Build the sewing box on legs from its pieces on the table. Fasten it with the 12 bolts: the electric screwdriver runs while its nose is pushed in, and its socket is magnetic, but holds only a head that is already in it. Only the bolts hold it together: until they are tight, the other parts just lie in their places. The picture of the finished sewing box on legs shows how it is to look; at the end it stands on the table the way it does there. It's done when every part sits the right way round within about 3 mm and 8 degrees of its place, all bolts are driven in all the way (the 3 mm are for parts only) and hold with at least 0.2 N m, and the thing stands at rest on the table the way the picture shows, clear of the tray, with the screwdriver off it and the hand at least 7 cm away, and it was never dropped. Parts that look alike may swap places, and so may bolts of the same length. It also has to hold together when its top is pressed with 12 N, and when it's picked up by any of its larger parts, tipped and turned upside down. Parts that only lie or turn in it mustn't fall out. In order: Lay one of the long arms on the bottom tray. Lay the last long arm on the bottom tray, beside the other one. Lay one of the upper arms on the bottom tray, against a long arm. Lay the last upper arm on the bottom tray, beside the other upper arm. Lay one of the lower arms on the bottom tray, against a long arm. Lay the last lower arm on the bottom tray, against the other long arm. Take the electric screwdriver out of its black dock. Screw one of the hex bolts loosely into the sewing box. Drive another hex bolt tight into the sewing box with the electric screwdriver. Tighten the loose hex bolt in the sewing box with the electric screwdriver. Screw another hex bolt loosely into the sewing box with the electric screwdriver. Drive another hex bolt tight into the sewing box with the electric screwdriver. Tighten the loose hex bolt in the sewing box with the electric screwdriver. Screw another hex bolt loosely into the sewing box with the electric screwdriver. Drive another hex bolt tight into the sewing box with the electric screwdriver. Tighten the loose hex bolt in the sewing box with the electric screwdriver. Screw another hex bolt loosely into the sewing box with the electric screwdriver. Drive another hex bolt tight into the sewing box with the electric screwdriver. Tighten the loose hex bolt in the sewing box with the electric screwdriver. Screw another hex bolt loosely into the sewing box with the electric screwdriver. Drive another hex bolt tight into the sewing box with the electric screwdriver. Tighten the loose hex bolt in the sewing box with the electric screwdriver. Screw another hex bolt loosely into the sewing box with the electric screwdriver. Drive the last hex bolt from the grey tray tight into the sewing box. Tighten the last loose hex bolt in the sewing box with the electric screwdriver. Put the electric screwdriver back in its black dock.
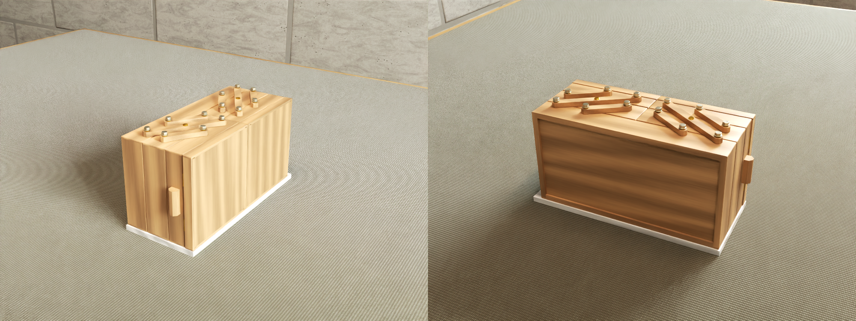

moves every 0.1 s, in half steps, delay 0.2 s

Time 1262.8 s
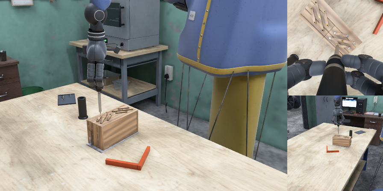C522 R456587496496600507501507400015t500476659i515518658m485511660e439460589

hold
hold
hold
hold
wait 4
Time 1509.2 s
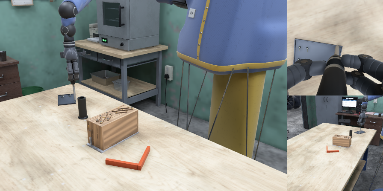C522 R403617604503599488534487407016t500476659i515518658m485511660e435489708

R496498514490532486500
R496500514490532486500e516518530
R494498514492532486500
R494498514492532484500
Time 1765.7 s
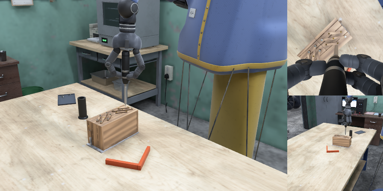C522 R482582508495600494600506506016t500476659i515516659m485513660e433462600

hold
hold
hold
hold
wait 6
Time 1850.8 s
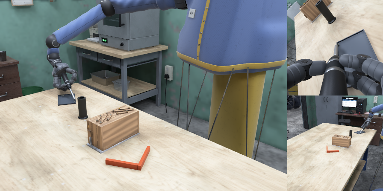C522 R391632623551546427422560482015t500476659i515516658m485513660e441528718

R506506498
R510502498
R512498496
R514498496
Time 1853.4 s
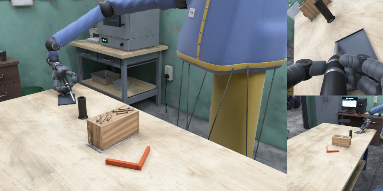C522 R392635621551545427422560482015t500476659i515516658m485513660e442530719

hold
Ri500491497
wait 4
Rm500489493
hold
hold
R504496498498498504500
R504496498494492516500
R506494498490486526500
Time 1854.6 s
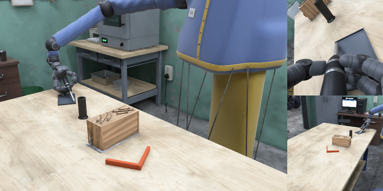C522 R392635621551545427421559481015t500476659i515516658m485513660e442530719

R506494498486486528500
R504496498486486528500
R504496496486484528500
R504496496486484528500
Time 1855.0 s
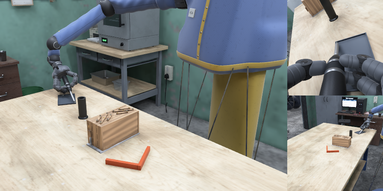C522 R393635621549547427415542470015t500476659i515516658m485513660e443528721

R504496498484484528500
R506496498484484528500
R506496498486486528500
R506496498486486528500
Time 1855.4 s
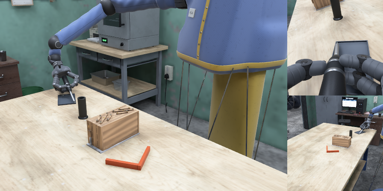C522 R393635621548549427413516454016t500476659i515516658m485513660e444526723

R506496498484484528500i500492497
R504496498484484528500
R504496498486484528500
R506496498486484528500
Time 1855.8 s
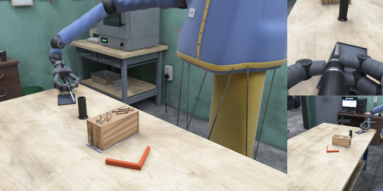C522 R393635621545550426417492444016t500476659i515516658m485513660e446525725

R506496498484484530500
R506498498484486528500m500489493
R504498498486486528500
R504496498486484528500
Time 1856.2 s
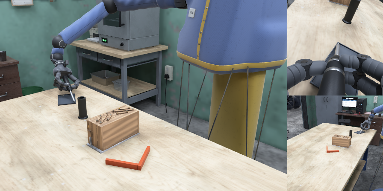C522 R393635621543550425428468438016t500476659i515516658m485513660e447524728

R504496498486484528500i500492498
R504498498484484528500
R506496498484484528500
R506496498486486528500
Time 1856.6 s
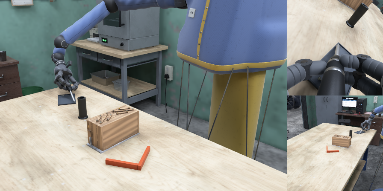C522 R393635621541550423444447436016t500476659i515515658m485513660e448523729

R504496498486486528500
R504498498484484528500
R504498498484484528500
R502496500488488524500
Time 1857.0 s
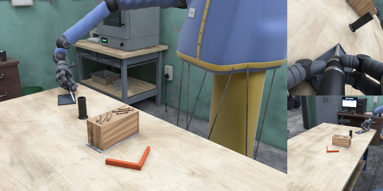C522 R393635621539549422462432438016t500476660i515515658m485513660e449522730

R502496498494494514500
hold
hold
hold
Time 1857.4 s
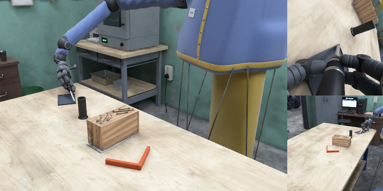C522 R393635621538547421476422442016t500476660i515515658m485513659e450522731

Re526608504
Rt500513493
hold
R508498506
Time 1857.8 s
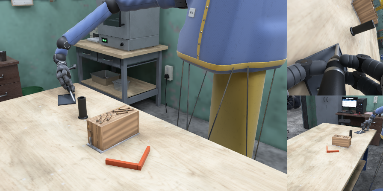C522 R393635620538548421476422442015t500476659i515515658m485513659e451528731

hold
hold
hold
R502496500
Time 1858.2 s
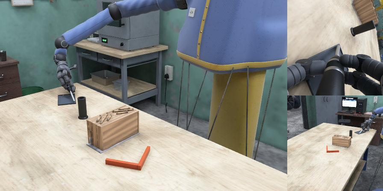C522 R393635621538548421476422442016t500476660i515515658m485513659e454535732

R500494502
R496488504
R494482504
R492478500504500502500
R490476494506500504500
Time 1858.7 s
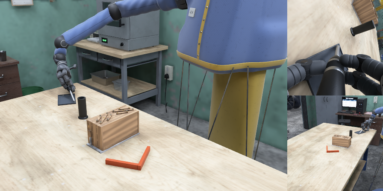C522 R392634622538548421476423442015t500476659i515515659m485513659e453535732

R492478492
R496486494
R500494498502498500500
hold
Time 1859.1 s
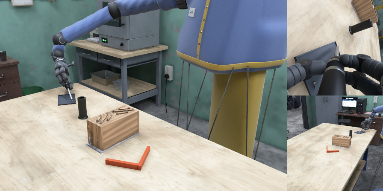C522 R390630621537550422477424440016t500476659i515515659m485513659e452533732

hold
hold
hold
hold
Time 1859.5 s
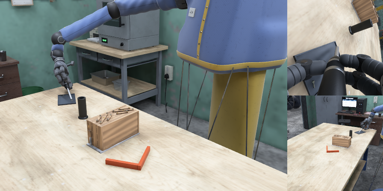C522 R390630621538551423477424439016t500476659i515515659m485513659e452533731

hold
hold
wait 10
Rm500490494
hold
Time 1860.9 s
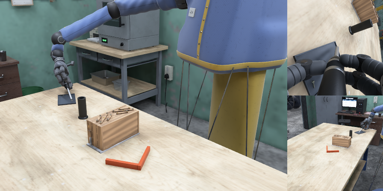C522 R390630621538551423477424439015t500476659i515515659m485513659e452533731

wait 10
Rt500513493
hold
hold
hold
hold
hold
hold
hold
hold
Rm500490495
hold
hold
hold
hold
hold
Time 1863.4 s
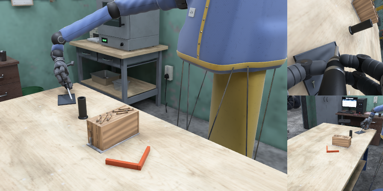C522 R390630621538551423477424439015t500476659i515516659m485513660e452533731

hold
hold
hold
hold
hold
Ri500492496
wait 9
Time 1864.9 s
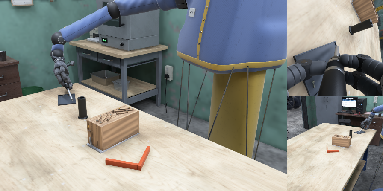C522 R390630621538551423477424439015t500476659i515515659m485513660e452533731

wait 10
Rm500491495
hold
hold
hold
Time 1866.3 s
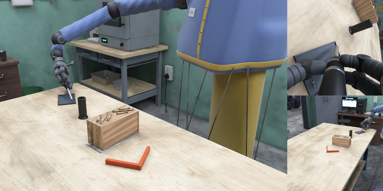C522 R390630621538551423477424439015t500476659i515515659m485513660e452533731

hold
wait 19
Rt500513492
hold
hold
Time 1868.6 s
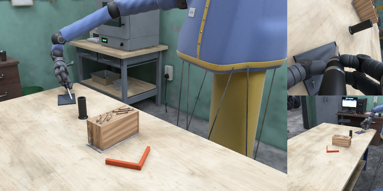C522 R390630621538551423477424439015t500476659i515515659m485513660e452533731

Rt500513493i500491496
hold
hold
hold
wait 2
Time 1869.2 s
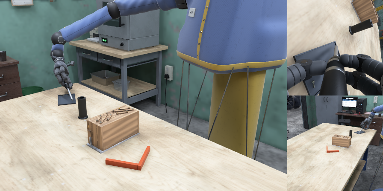C522 R390630621538551423477424439015t500476659i515516659m485513660e452533731

hold
hold
hold
hold
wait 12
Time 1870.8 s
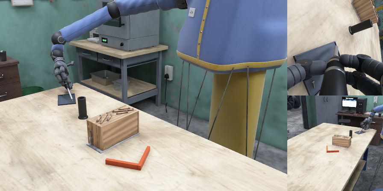C522 R390630621538551423477424439015t500476659i515516659m485513660e452533731

hold
hold
hold
hold
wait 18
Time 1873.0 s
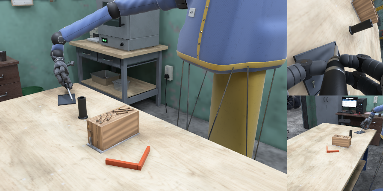C522 R390630621538551423477424439015t500476659i515516659m485513660e452533731

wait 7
R504492498
R504472498504502502500
R504446496508502504500
R506418494512500506500
R506400490516500506500
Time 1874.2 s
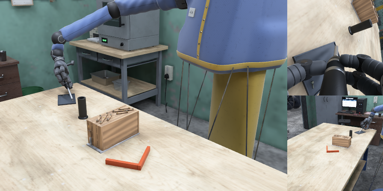C522 R390627621537552423477425438015t500476659i515516659m485513660e453530734

R508394486518500506500e502452510
R512398482518500506500
R520402472520500506500
R531408458520500506500
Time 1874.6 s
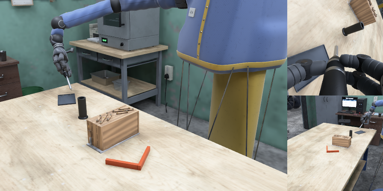C522 R391604618533564431481433429015t500476659i515516659m485513660e455520738

R541422441522502508500e484470486
R551438429522502508500i500491495
R557452421520500506500
R561468419518500506500e467488461
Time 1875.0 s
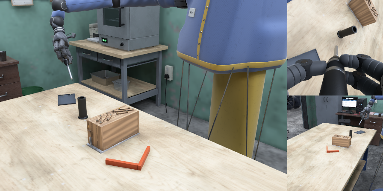C522 R398590609528575440483442420015t500476659i515516659m485513660e453514736

R561476417516500506500
R563482417516500506500
R563484417516502506500
R561486417516502506500e455486433
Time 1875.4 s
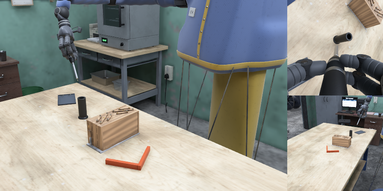C522 R410584591524583450485453413015t500476659i515516658m485513660e445512726

R561484417516500506500
R563484419518500506500
R563484417516502508500
R563488415516502508500e452478395
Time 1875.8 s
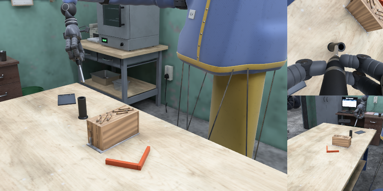C522 R423582574520590461486463408015t500476659i515516658m485513660e434508708

R561488415516502506500e456446389
R561488417516502506500e466412385
R561490421516502508500e476396382
R559484421514502508500e486386376
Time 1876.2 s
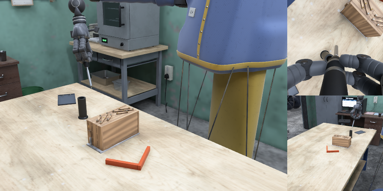C522 R436581556514595472486474405015t500476659i515515658m485513660e424497683

R557486419514502508500e490404366
R559494419516502506500t500512494
R561494417516502506500e498466356
R563494417516502508500
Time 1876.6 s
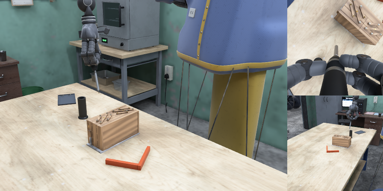C522 R449579538508598483485484402015t500476659i515515658m485513660e422477653

R563492415516502508500
R565492415514500508500e526474350
R561496419514502508500e542446357
R555500425514502508500e552442363
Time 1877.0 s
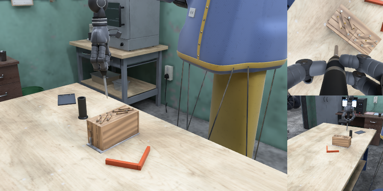C522 R461579520503600495484495401015t500476659i515515658m485513660e425470620

R543506441512502508500e550458389
R529516462510502506500e541466421
R512514484e527474456
R504504494
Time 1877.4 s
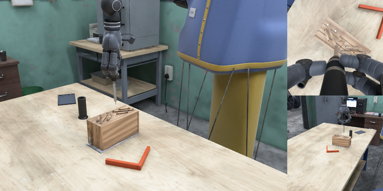C522 R472581506497600505483505402015t500476659i515515658m485513660e436459594

R502498500
hold
hold
hold
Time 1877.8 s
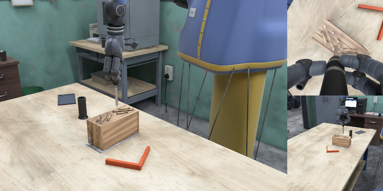C522 R472583505496600506483506402015t500476659i515515658m485513660e437458593

hold
hold
hold
hold
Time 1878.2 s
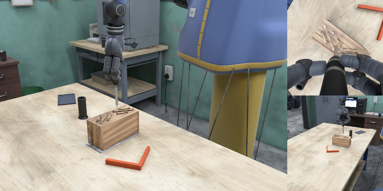C522 R472582505497600506483506402015t500476659i515515658m485513660e437458593

hold
hold
hold
hold
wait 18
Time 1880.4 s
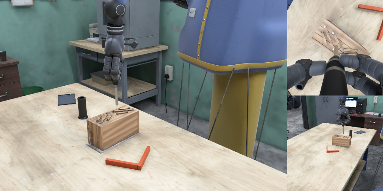C522 R472582505497600506483506402015t500476659i515515658m485513660e437458593

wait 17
Ri500490495
hold
hold
hold
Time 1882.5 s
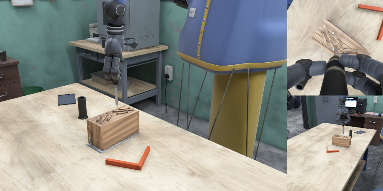C522 R472582505497600506483506402015t500476659i515515658m485513660e437458593

hold
hold
hold
hold
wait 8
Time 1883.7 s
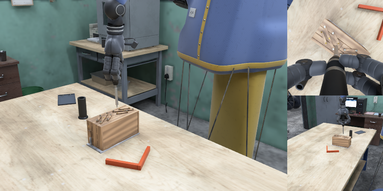C522 R472582505497600506483506402015t500476659i515515658m485513660e437458593

hold
hold
hold
hold
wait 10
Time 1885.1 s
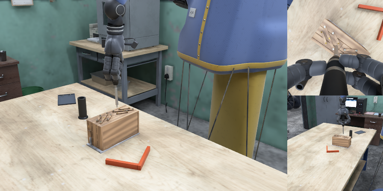C522 R472582505497600506483506402015t500476659i515515658m485513660e437458593

hold
hold
hold
hold
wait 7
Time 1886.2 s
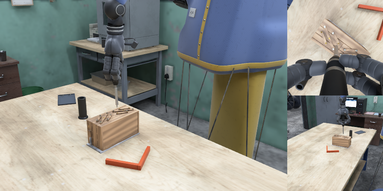C522 R472582505497600506483506402015t500476659i515515658m485513660e437458593

hold
hold
hold
hold
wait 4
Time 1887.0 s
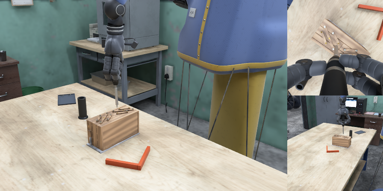C522 R472582505497600506483506402015t500476659i515515658m485513660e437458593

hold
hold
hold
hold
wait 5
